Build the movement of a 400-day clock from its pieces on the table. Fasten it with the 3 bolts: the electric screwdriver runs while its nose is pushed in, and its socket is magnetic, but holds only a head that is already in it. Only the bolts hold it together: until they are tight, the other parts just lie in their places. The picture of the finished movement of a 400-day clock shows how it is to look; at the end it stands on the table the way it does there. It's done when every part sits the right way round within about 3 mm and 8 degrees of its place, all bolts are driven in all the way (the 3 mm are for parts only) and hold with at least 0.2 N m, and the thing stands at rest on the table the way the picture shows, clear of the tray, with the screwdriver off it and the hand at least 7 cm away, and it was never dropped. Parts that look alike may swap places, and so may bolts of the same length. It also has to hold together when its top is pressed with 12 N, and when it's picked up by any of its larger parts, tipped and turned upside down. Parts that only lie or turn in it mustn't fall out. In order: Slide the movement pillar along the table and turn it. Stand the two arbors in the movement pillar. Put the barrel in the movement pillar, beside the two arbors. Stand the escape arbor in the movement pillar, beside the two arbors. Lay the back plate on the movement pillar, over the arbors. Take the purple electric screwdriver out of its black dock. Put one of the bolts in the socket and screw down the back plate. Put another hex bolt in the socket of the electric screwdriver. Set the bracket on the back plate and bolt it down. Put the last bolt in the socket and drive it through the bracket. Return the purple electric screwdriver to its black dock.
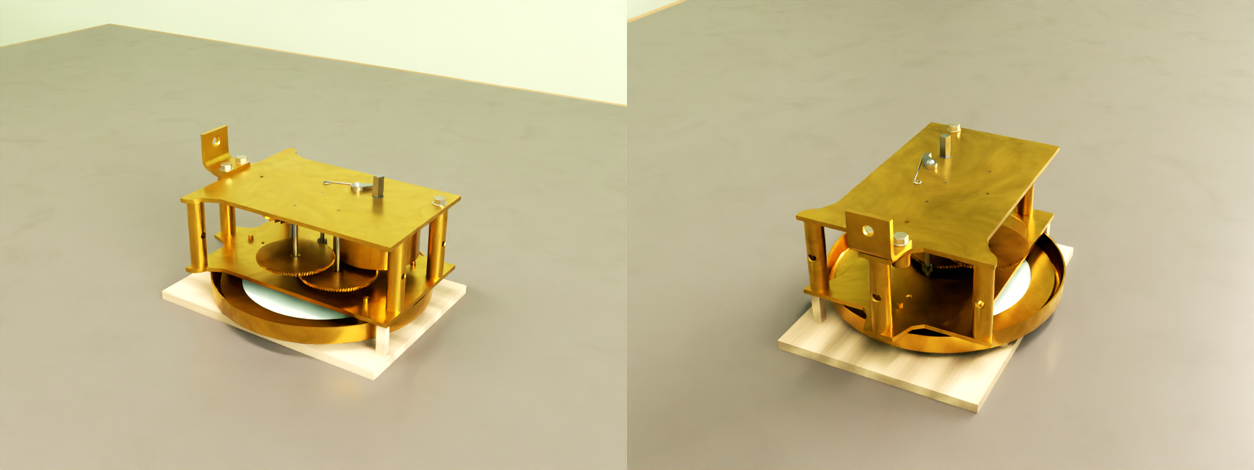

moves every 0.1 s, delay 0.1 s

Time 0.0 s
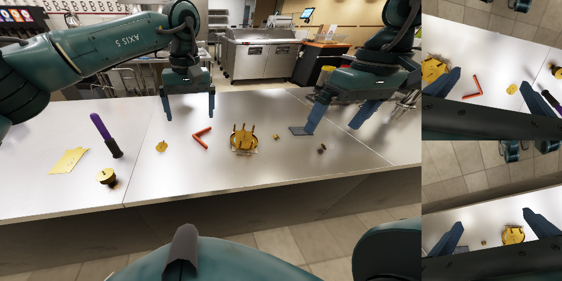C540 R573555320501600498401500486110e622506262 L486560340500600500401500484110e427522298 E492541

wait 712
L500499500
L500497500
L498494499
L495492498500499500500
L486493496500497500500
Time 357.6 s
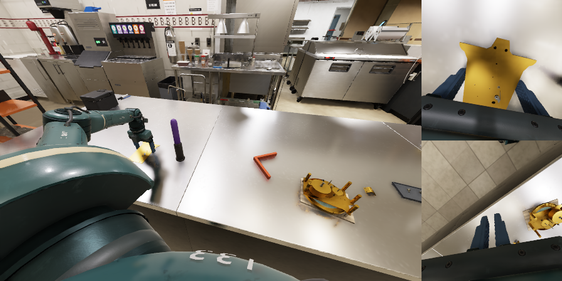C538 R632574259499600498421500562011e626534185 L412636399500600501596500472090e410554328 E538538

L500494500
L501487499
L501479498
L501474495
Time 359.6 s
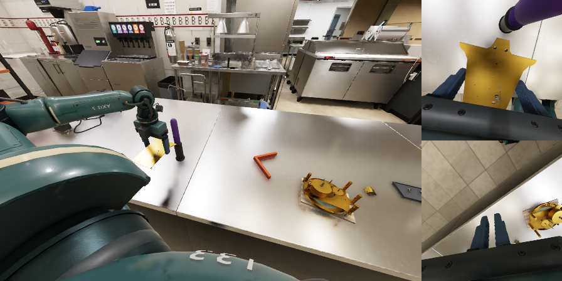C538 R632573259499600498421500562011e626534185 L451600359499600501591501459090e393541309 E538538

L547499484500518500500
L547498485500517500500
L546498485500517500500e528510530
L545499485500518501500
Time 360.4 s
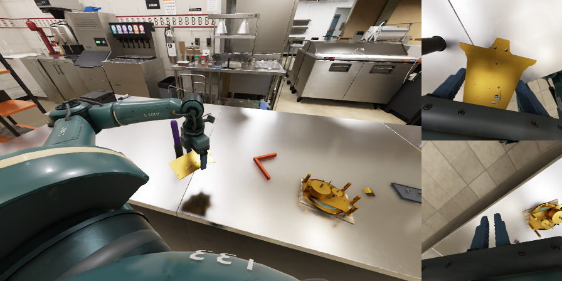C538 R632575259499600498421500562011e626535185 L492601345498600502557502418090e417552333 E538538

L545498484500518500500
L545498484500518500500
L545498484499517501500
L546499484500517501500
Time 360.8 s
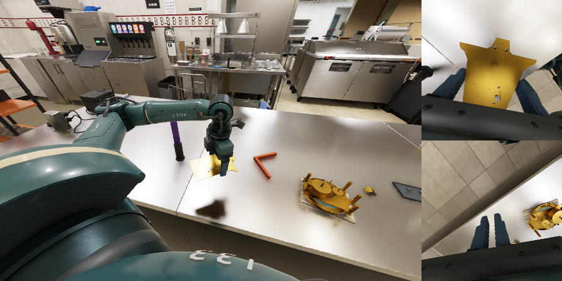C538 R632573259499600498421500562011e626534185 L511600337498600502533503406090e437554342 E538538

L547498484500518500500
L547497484500518500500
L546496485500517501500
L545497485499517501500
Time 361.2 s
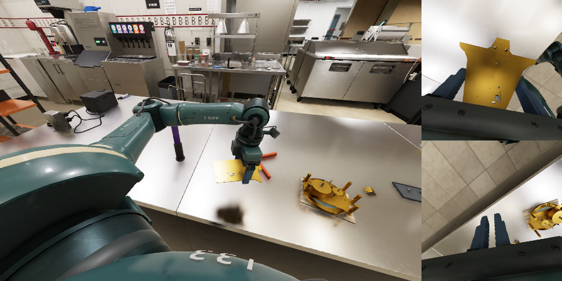C538 R632573259499600498421500562011e626534185 L532599330497600503506503400090e459555346 E538538

L544500483499518500500
L542505480500518500500
L540510477500518500500
L536513476500517500500
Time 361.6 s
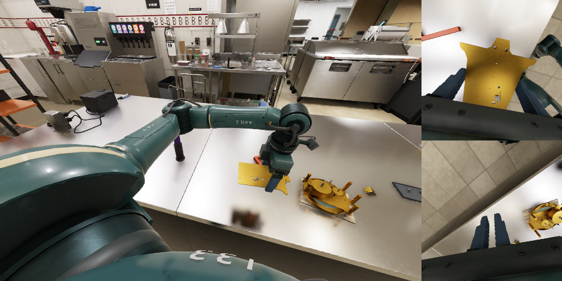C538 R632573259499600498421500562011e626534185 L551600322496600503479502402090e481556343 E538538

L530513478500515501500
L524512481499512501500
L515508487499508500500
L508504494500504499500
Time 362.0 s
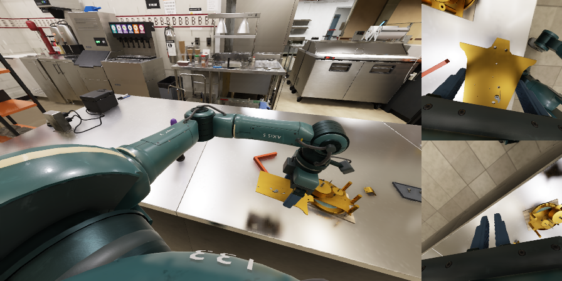C538 R632573259499600498421500562011e626534185 L564606312496600503458501409090e495557337 E538538

L503501498
hold
L500499500500500501500
hold
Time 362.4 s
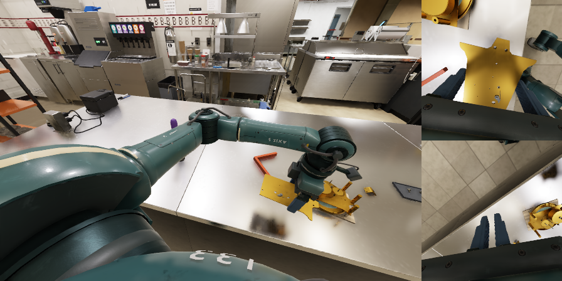C538 R632573259499600498421500562011e626534185 L567607310497600503454501411090e497558336 E538538

hold
hold
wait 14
B501498500
B503493500
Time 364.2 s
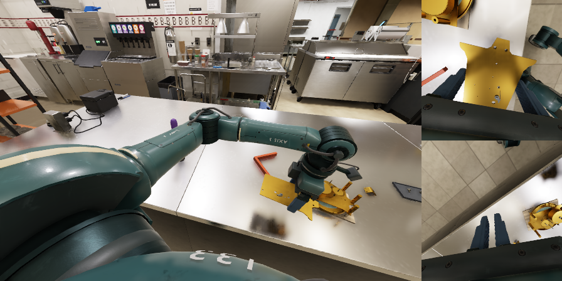C538 R632573259499600498421500562011e626534185 L567607310496600503454501411090e497558335 E538538

L500499499 B506487500
B509480500
B512474500
B514470500
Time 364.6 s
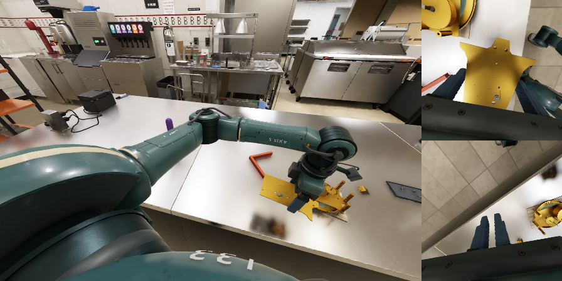C538 R632573259499600498421501562011e624534185 L567607310496600503454501411090e496558336 E538538

B516468499
B516467499
B516466500
B515467500
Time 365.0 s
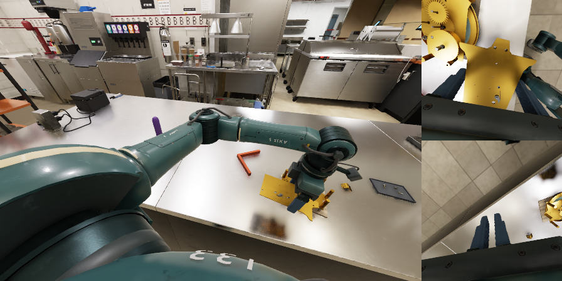C538 R632574259499600498421500562011e624534185 L566607310496600503454500411090e495558336 E538538

B514470500
B512475500
B510480500
B507485500
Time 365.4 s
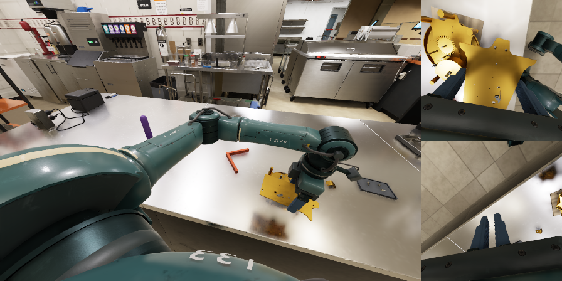C538 R632574259499600498421500562011e624534185 L566607310496600503454500411090e496558336 E538538

B504492500
hold
hold
hold
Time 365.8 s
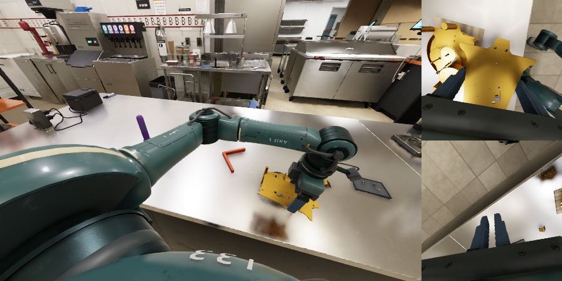C538 R632573259499600498421500562011e626534185 L567607310496600503454501411090e498558335 E538538

hold
hold
hold
hold
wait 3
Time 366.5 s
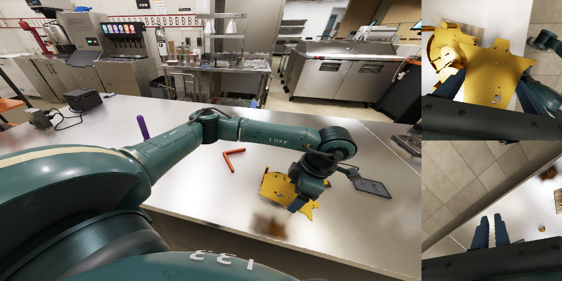C538 R632573259499600498421500562011e626534185 L567607310496600503454501411090e497558335 E538538

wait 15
L500500501
L501502501
L501504502
L500505502
L500504501
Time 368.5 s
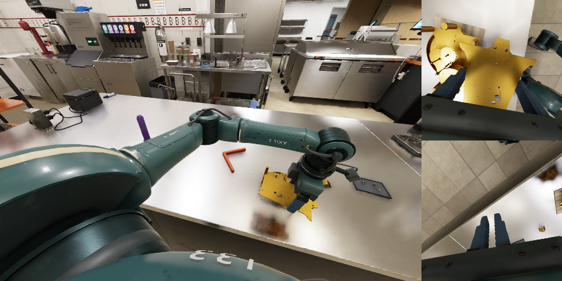C538 R632573259499600498421500562011e626534185 L567609311496600503454501411090e497558335 E538538

L500502500
L500501500
hold
hold
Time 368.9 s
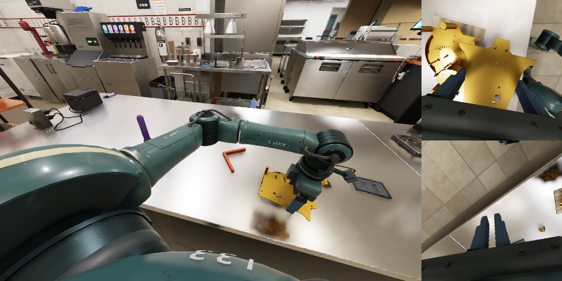C538 R632573259499600498421500562011e626534185 L567610311496600503454501411090e497559335 E538538

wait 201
L501498502
L503498505
L507499512
L510501519
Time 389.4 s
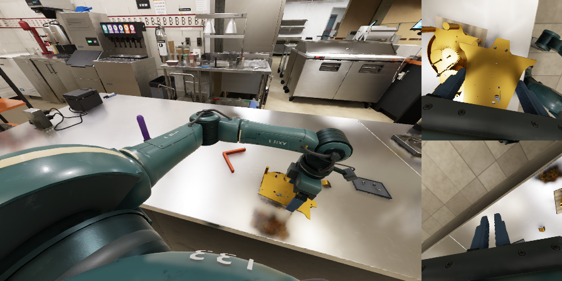C538 R632573259499600498421500562011e626534185 L568610313496600503454500411090e498559335 E538538

L513501525
L514501528
L514502529
L514503529
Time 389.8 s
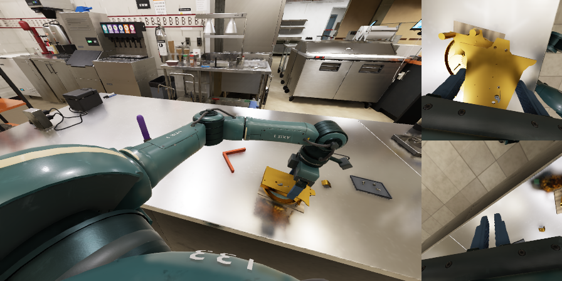C538 R632573259499600498421500562011e626534185 L573611324495600502454500411090e500558334 E538538

L511503523
L507503516
L504502508
L502501502
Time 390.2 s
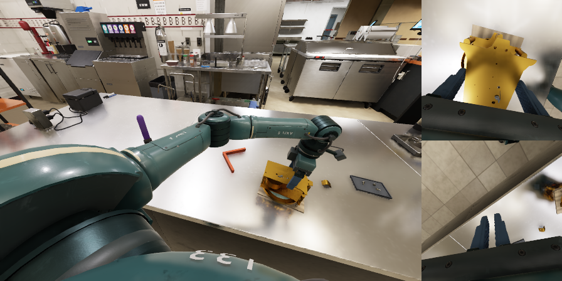C538 R632573259499600498421500562011e626534185 L578613333496600503454500411090e504557331 E538538

L501500500
hold
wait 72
L501499500
hold
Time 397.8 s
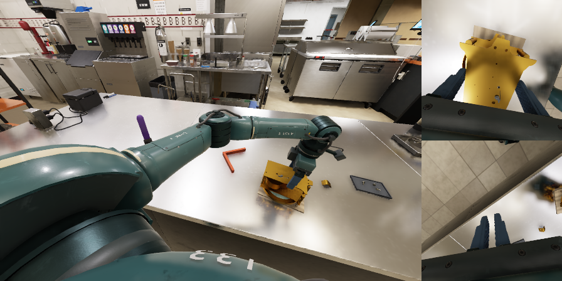C538 R632573259499600498421500562011e626534185 L578613333496600503454501411090e504557331 E538538

hold
L500501499
L500505499
L500505500
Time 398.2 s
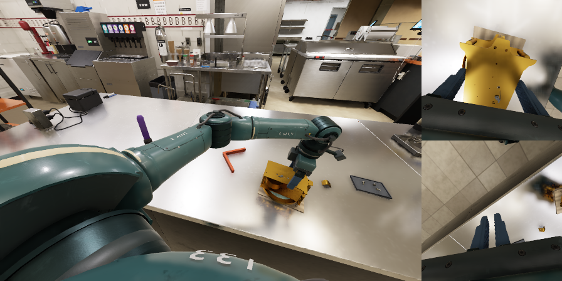C538 R632573259499600498421500562011e626534185 L578614333496600503454501411090e505557331 E538538

hold
hold
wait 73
L500499500499500500500
L500500499
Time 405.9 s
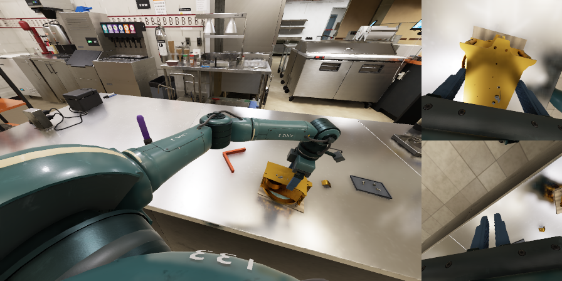C538 R632573259499600498421500562011e626534185 L578615333496600503454501411090e505558331 E538538

L501501499
L501501500499500501500
L500501500498500502500
L500501500497500501500
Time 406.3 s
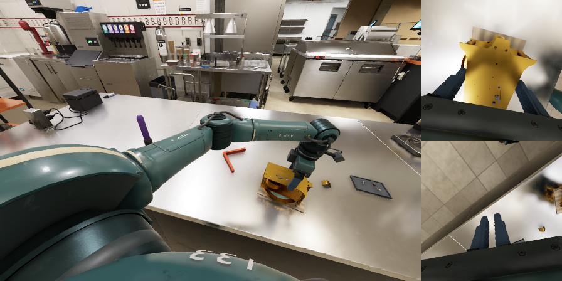C538 R632573259499600498421500562011e626534185 L579616333495600501454499411090e505559330 E538538

L500501501497500501500
L500501501
L501500500
hold
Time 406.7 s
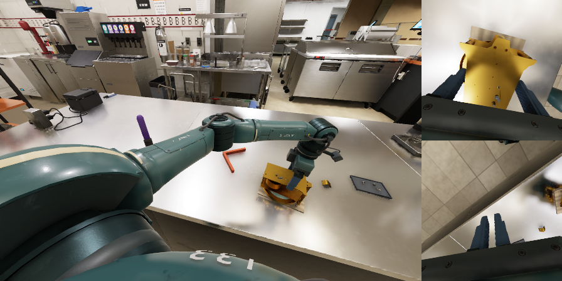C538 R632573259499600498421500562011e626534185 L579617333494600497454495411090e506559329 E538538

hold
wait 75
L500500500
L501501500
L501502500
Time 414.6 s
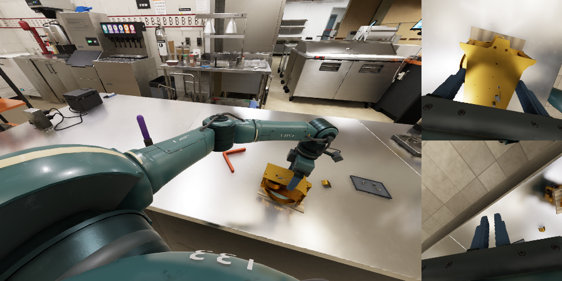C538 R632573259499600498421500562011e626534185 L579617333494600498454495411090e507559329 E538538

hold
hold
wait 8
L500500499499500500500
L500499498
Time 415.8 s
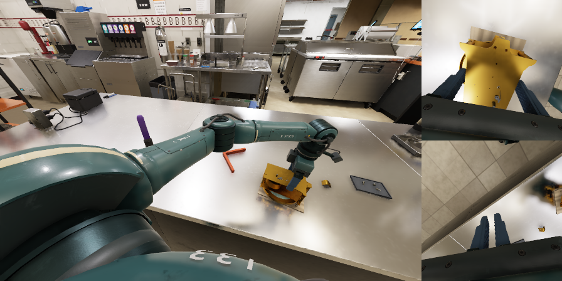C538 R632573259499600498421500562011e626534185 L579617333494600498454495411090e507559329 E538538

L499499498
hold
hold
hold
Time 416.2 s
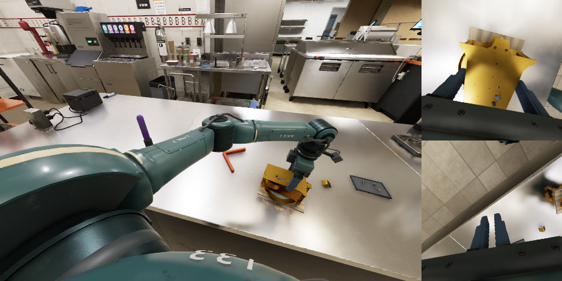C538 R632573259499600498421500562011e626534185 L579617333494600497454494412090e506559329 E538538

hold
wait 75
L499500499
L499500499502500501500
L499500500503500502500
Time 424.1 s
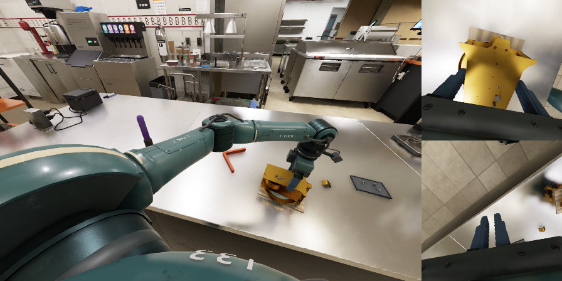C538 R632573259499600498421500562011e626534185 L578617333494600497454494411090e506559329 E538538

L499500500503500502500
L499501500503500501500
hold
L500500500500500501500
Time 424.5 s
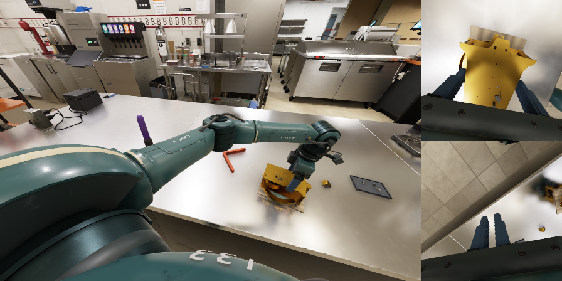C538 R632573259499600498421500562011e626534185 L578617333493600502454498411090e506559329 E538538

hold
hold
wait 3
L500500499
hold
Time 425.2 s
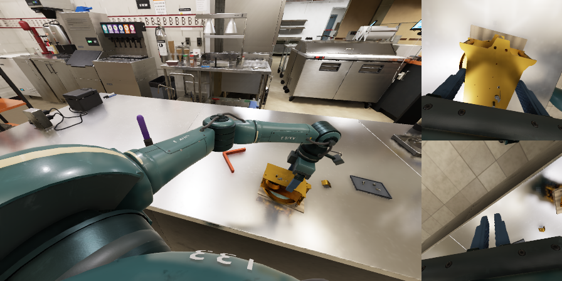C538 R632573259499600498421500562011e626534185 L578617333493600502454498411090e507559329 E538538

hold
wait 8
L500500500
hold
L501500501
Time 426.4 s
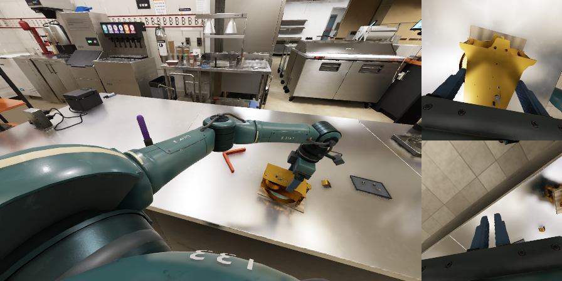C538 R632573259499600498421500562011e626534185 L578617333493600502454498411090e507559329 E538538

L501500501500500500500
L500500500
L500501500500500499500
hold
